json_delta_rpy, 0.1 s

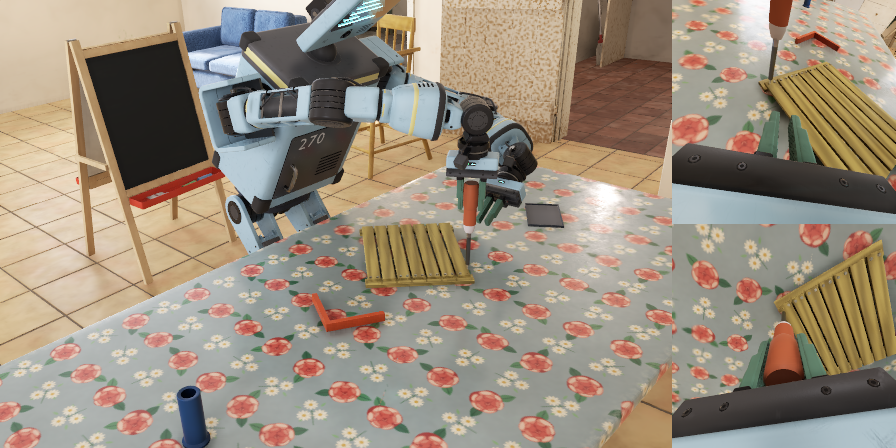R 627 -36 195, -1 1 -100, -86 -50 0, 34. L 580 100 95, 7 -86 -50, -100 -9 1, 13. Base. Camera 1414 -1212 810, -66 62 -43, 70 71 -4

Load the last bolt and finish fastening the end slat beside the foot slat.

{"right": {"position": {"x": 0.2, "y": 0.0, "z": -1.7}, "grip": 0.00}}
